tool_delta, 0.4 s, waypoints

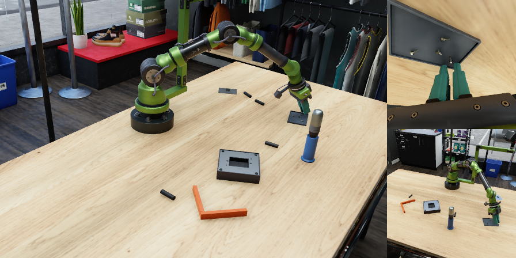R 513 701 1513, 44 88 15, -32 0 95, 12. Camera 732, 2 48 88, 100 -5 0

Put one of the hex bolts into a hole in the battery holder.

R504500510500500499500
